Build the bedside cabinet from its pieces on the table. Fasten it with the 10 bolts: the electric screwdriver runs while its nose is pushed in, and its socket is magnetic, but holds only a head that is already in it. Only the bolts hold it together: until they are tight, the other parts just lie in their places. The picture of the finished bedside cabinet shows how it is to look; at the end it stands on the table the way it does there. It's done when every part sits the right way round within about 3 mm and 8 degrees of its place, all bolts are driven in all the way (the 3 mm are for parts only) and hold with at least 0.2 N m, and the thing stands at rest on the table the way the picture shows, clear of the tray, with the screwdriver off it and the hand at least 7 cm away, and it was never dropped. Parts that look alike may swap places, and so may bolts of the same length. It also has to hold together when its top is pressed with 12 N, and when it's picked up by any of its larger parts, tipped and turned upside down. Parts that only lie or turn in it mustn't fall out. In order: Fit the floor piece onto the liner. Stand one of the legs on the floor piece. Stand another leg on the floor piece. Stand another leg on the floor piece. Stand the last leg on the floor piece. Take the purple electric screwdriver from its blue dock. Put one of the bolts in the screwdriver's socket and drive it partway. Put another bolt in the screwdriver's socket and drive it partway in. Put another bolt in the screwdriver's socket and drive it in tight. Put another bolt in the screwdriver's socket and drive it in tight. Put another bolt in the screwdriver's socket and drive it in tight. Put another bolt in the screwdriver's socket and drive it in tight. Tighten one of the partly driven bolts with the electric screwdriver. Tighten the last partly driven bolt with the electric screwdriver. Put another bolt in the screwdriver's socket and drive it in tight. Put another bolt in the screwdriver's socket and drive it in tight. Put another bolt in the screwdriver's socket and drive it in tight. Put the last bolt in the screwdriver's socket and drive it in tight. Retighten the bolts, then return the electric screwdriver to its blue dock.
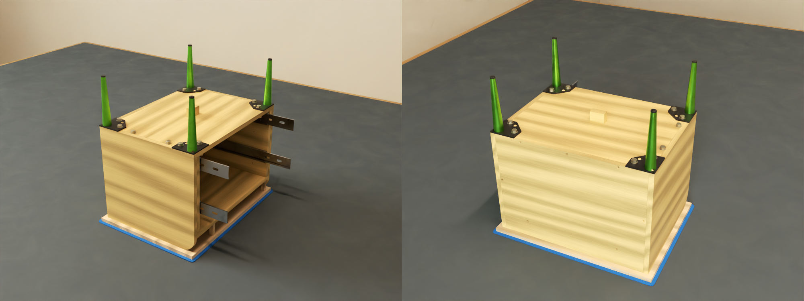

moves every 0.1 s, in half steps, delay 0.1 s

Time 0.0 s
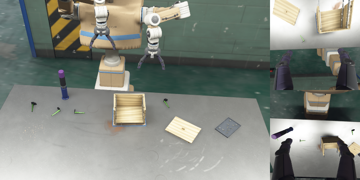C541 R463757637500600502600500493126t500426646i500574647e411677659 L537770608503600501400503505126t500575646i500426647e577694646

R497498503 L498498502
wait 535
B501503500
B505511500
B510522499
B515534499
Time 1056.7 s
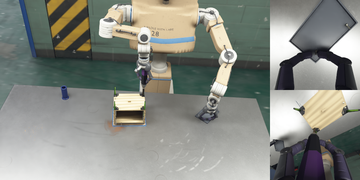C541 R528785598503600505419500559026t500474645i500517645e475703609 L631851583497599513600503505013t500515630i500486630e648750611

R498504504
hold
hold
L500498504
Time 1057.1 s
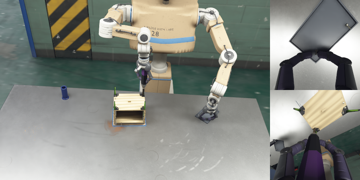C541 R528785598503600505419500559026t500474645i500517645e475703609 L631851583497599513600503505013t500515630i500486630e648750611

R498506504
L498498504
R498504504
Lt500495500i500504500
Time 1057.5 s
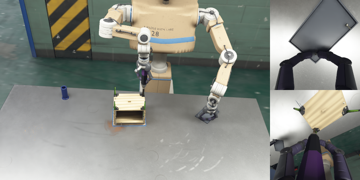C541 R528785598503600505419500559026t500474645i500517645e475704609 L631851583497599513600503505013t500515630i500486630e648750611

Li500505500
Lt500495500
Lt500496500i500505500
Lt500497500i500505500
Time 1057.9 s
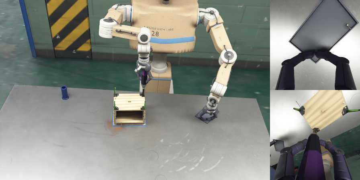C541 R528785598503600505419500559026t500474645i500517645e475704609 L631851583497599513600503505004t500510630i500490630e648750611

L500498504t500497500i500505500
Lt500500499i500502499
Lt500497498i500505497
hold
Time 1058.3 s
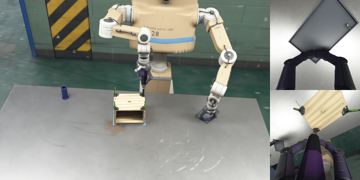C541 R528785598503600505419500559026t500474645i500517645e475704609 L631851583497599513600503505000t500507630i500494631e648750611

hold
L498498502
hold
L498498504500500498500
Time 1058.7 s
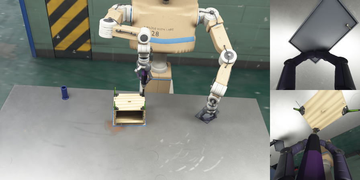C541 R528785598503600505419500559026t500474645i500517645e475704609 L631852583497599513600503505000t500507630i500494630e648750611

hold
hold
hold
hold
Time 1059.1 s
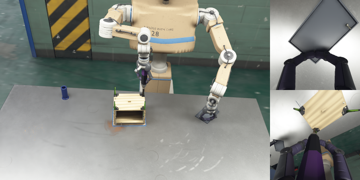C541 R528785598503600505419500559026t500474645i500517645e475704609 L631852583497599513600502505000t500507630i500494630e648750611

hold
hold
Le492520506
hold
